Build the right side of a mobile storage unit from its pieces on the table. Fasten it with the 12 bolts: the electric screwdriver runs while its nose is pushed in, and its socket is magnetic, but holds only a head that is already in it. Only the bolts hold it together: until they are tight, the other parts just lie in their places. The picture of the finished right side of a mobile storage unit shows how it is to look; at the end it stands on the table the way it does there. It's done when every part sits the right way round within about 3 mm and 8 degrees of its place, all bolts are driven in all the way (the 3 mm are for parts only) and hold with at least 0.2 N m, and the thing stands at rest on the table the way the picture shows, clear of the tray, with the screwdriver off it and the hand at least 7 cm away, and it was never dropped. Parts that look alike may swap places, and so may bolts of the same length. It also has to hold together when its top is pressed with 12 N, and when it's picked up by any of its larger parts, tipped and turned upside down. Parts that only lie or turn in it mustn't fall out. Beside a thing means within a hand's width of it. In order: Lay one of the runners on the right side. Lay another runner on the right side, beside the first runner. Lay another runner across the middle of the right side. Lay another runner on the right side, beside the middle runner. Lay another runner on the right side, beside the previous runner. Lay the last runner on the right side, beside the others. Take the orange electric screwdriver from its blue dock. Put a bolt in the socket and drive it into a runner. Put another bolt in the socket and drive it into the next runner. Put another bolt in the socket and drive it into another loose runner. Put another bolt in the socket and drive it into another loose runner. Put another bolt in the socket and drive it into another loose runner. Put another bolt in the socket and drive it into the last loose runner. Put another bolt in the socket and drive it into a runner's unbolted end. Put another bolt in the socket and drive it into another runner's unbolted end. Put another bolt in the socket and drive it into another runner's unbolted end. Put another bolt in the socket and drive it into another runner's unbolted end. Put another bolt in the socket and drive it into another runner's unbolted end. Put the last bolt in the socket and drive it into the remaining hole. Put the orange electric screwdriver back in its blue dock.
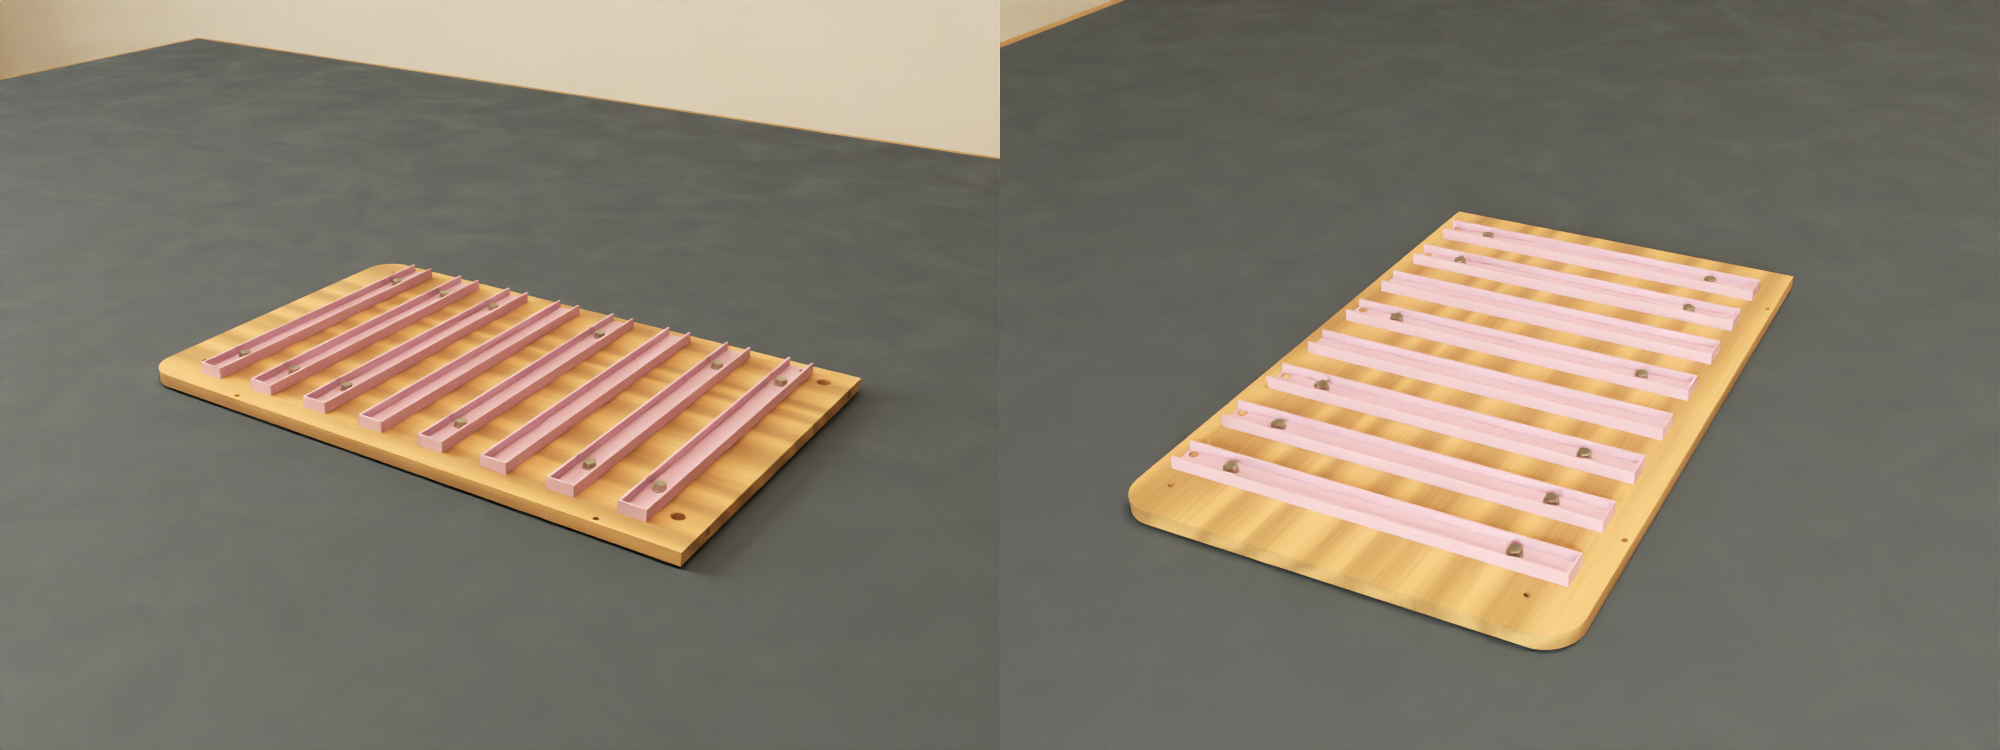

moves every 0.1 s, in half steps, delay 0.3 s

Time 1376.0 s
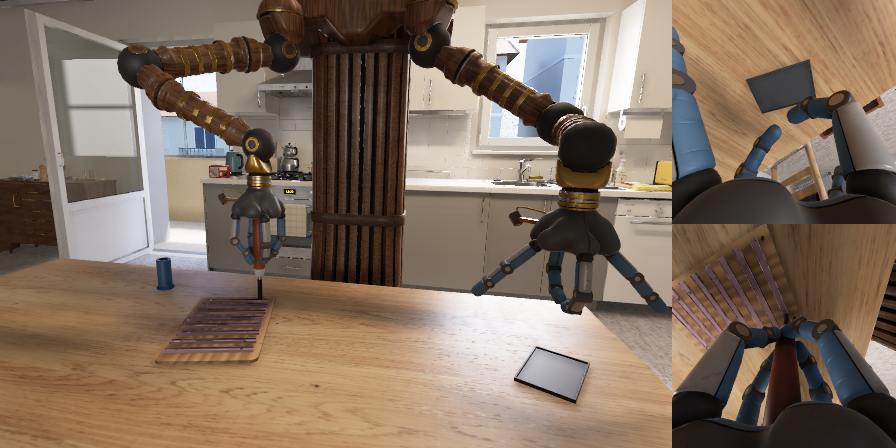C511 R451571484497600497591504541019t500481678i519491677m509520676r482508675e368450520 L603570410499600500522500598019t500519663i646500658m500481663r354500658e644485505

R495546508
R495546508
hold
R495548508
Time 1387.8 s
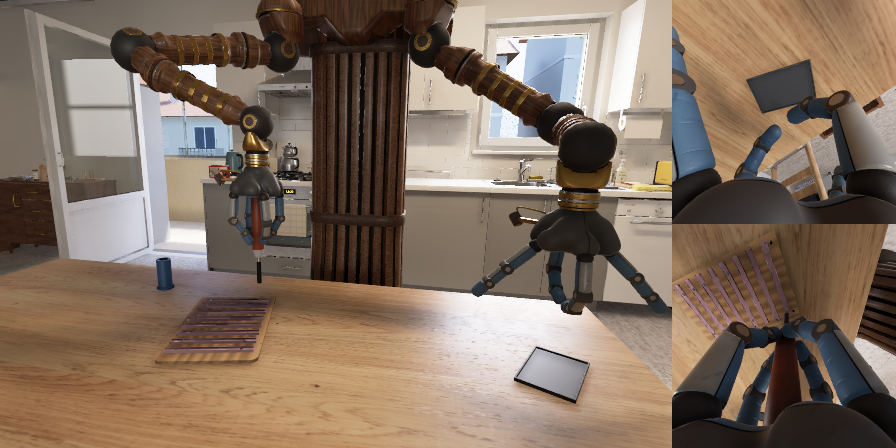C511 R451558484498600497589503546019t500481678i519491677m511520676r483510675e366440520 L603570410500600500522500598019t500519663i646500658m500481663r354500658e645485505

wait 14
Ri459508469
hold
hold
hold
hold
hold
hold
hold
hold
hold
hold
Rm490463473
hold
hold
hold
hold
R496496504
R487492507
R475488512
R460486519
R442482525
R425480530
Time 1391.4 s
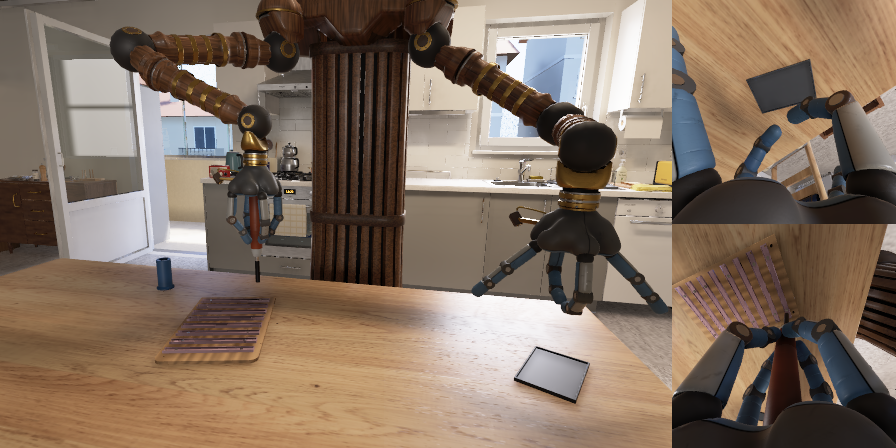C511 R448557485498600497589503546019t500481678i519491677m511520676r483510675e364438522 L603570410500600500522500598019t500519663i646500658m500481663r354500658e645485505

R415478533
R413476534e460452569
R412476536 Le499496490
R414476537
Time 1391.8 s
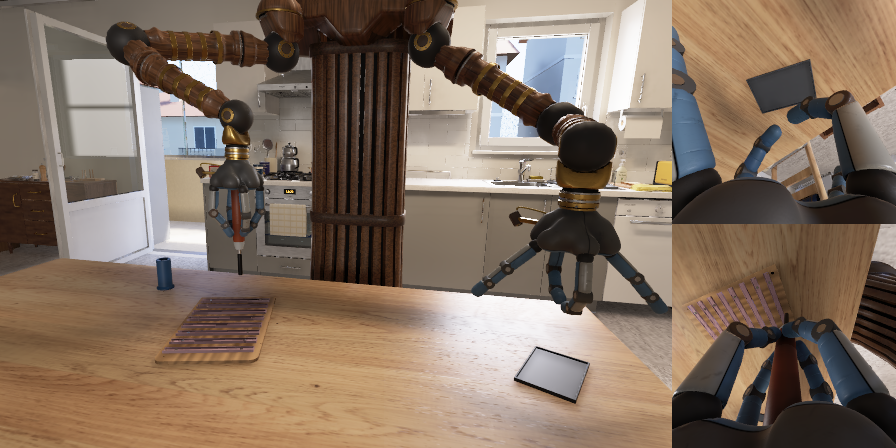C511 R430552491498600497589503546019t500481678i519491677m511520676r483510675e354431536 L602570410500600500522500598019t500519663i646500658m500481663r354500658e645485505

R414476537
R412480538
R410476536i464512472r535488475
R411476534i465513473m487463474r534486475
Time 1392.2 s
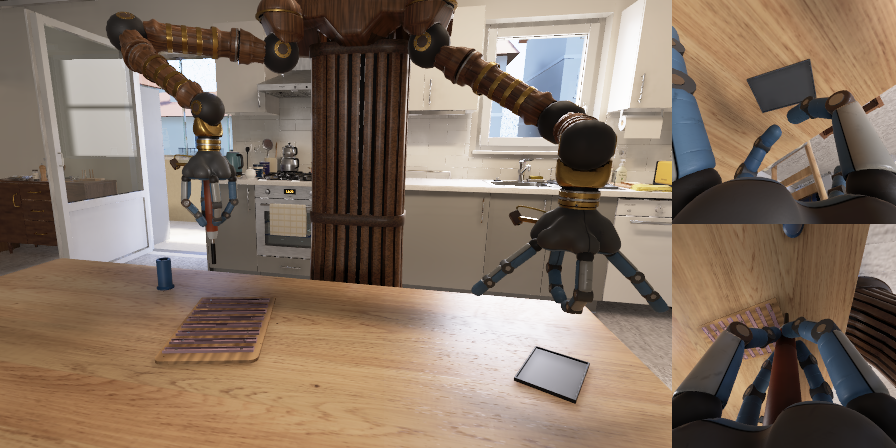C511 R413548498498600497589503546019t500481678i516488676m512519676r483512675e346419553 L602570410500600500522500598019t500519663i646500658m500481663r354500658e645484505

R413476533i465514473r534485475e495450562
R415476535m485464474r534484475
R423478533i465515473e493488578
R435482528r534483474e494506572
